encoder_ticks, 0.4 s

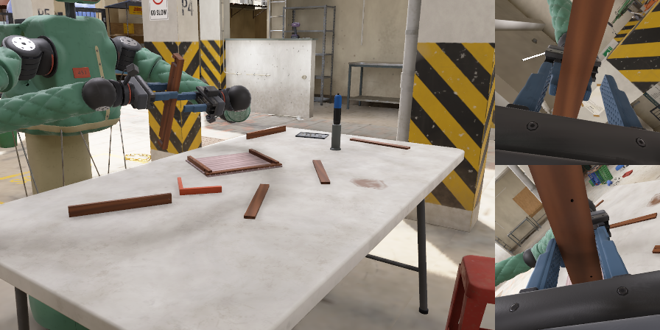R joints 52 59 -50 111 -39 31 -39, 780 -185 322, 32 95 -2, 86 -30 -42, 39. L joints 60 24 -59 89 142 -56 -48, 779 -134 281, -31 -95 2, 86 -29 -41, 57. Torso joints 614. Base. Camera 1755 -1153 470, -56 78 -27, 81 58 0
2643,2721,1479,3310,1607,2396,1602,39,2735,2325,1376,3062,3669,1410,1499,57,614,0,0,2048

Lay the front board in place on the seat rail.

2643,2721,1479,3310,1606,2396,1602,30,2735,2322,1375,3065,3666,1414,1502,57,614,0,0,2048
